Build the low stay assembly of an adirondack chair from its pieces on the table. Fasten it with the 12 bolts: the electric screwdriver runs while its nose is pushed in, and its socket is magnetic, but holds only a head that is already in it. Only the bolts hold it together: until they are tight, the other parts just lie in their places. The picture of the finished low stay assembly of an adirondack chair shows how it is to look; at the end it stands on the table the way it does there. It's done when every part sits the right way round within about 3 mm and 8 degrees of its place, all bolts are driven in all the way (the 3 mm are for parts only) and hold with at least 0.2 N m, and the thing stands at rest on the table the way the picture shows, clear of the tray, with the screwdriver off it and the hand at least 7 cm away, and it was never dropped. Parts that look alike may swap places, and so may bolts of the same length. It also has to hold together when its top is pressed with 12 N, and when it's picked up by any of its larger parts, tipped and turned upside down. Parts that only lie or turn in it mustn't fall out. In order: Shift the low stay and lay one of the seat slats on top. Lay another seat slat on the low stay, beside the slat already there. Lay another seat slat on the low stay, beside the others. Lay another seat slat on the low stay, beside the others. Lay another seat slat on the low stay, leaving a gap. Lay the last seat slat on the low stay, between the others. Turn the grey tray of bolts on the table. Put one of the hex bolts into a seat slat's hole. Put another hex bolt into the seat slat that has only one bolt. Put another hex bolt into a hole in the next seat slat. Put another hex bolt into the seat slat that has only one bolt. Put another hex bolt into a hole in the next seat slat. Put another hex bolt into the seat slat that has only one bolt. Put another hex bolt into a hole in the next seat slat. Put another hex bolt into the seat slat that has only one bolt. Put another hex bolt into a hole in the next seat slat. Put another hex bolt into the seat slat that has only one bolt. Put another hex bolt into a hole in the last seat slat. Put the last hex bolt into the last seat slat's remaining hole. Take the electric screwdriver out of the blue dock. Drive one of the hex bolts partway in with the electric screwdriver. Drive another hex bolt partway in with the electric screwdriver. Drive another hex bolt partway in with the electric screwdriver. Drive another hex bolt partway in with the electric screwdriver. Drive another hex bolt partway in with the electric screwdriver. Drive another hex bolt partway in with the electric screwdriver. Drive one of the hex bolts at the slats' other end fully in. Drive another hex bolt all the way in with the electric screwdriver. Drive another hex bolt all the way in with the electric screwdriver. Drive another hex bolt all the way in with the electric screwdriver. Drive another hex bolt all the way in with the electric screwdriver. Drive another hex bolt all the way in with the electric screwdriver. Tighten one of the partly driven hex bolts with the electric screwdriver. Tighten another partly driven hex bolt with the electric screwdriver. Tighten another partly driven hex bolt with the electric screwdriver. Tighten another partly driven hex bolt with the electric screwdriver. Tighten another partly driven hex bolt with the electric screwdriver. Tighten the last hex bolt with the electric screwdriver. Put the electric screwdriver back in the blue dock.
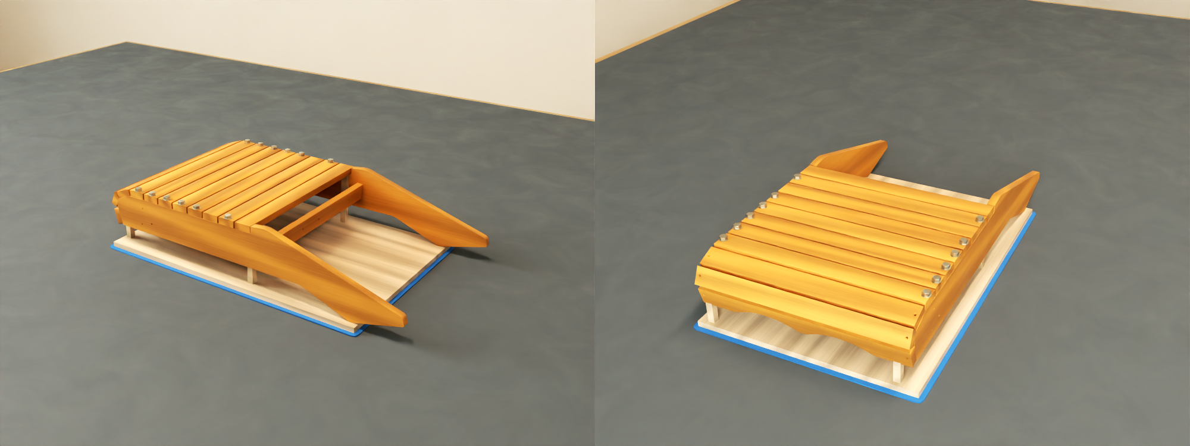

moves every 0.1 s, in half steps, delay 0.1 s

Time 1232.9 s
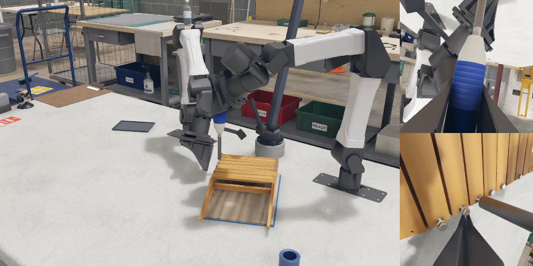C523 R502647530479577440489437423002 L509602531443548567425502434037

L518558494
L517558492
hold
L519556494
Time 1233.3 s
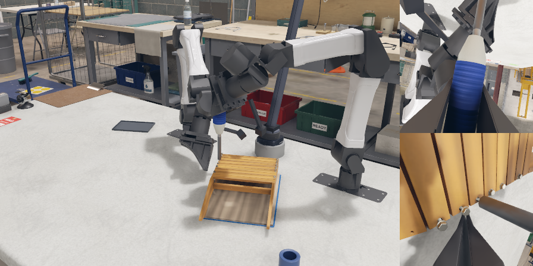C523 R502647530479577440489437423002 L509603531443549567425503434037

L519558494499496472500
hold
hold
hold
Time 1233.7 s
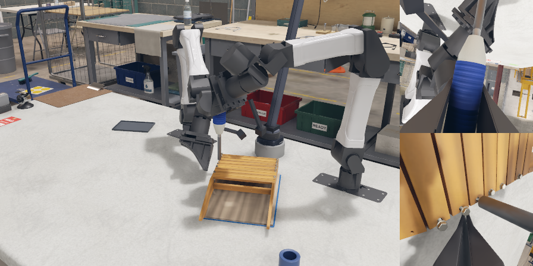C523 R502647530479577440489437423002 L509603531443549567425503434037

hold
L519558494
hold
hold
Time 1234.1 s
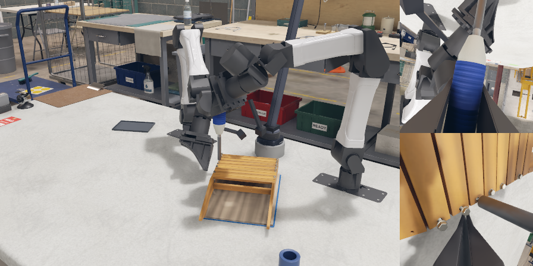C523 R502647530479577440489437423002 L509603531443549567425503434037

hold
hold
hold
hold
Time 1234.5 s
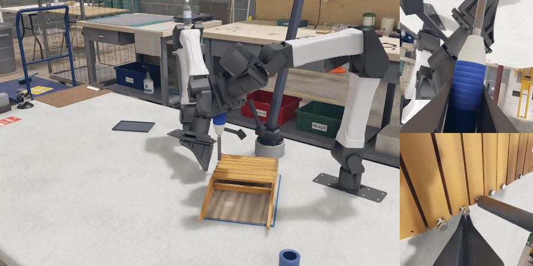C523 R502647530479577440489437423002 L509603531443549567425503434037

L519558494
hold
hold
hold
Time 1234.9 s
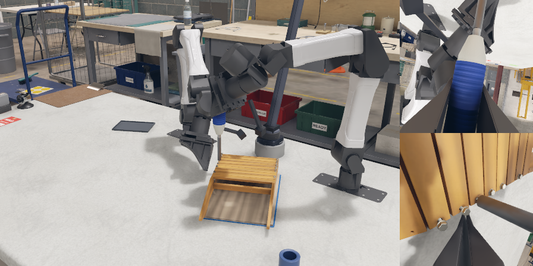C523 R502647530479577440489437423002 L509603531444549567425503434037

hold
L519558494
hold
L519558494
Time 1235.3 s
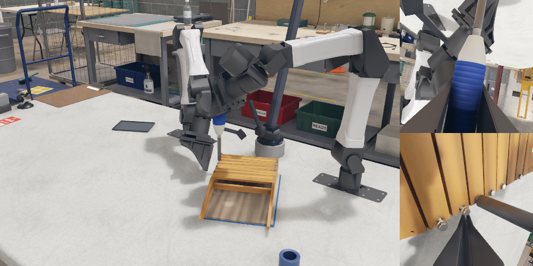C523 R502647530479577440489437423002 L509603531444549567425503434037

hold
L519558494
hold
L519558494
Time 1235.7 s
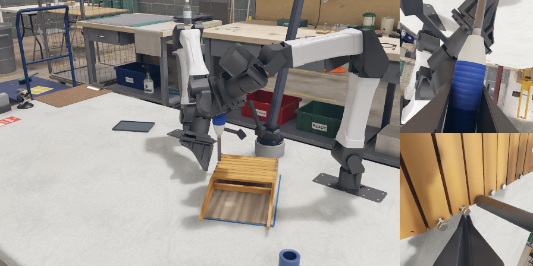C523 R502647530479577440489437423002 L509604531444549567425503434037

hold
hold
L519558494
hold
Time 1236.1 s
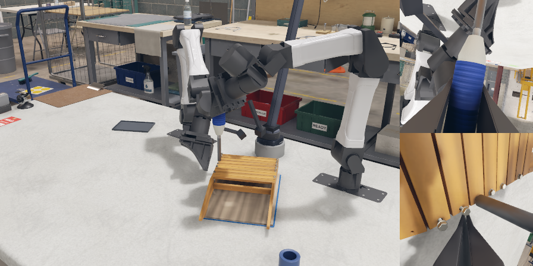C523 R502647530479577440489437423002 L509604531444549567425504434037

hold
L519558494
hold
L519558494
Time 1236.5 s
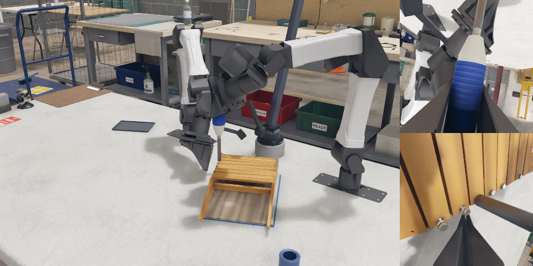C523 R502647530479577440489437423002 L509604531444549567425504434037

L519558494499496472500
hold
L519558494
L519558494
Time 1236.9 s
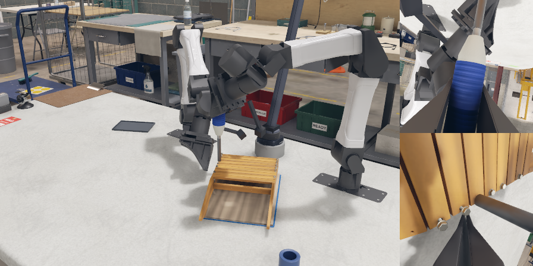C523 R502647530479577440489437423002 L509604531444549567425504434037

hold
hold
hold
hold
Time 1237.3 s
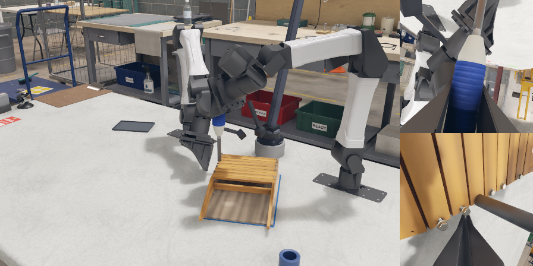C523 R502647530479577440489437423002 L509604531444549567425504434037

hold
hold
hold
hold
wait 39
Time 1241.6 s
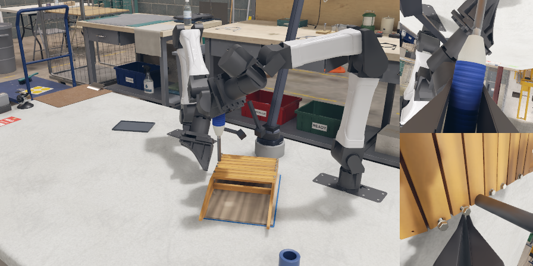C523 R502647530479577440489437423002 L509604531444549567425504434037

hold
hold
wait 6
L518546494498496478500
L512512499499498492500
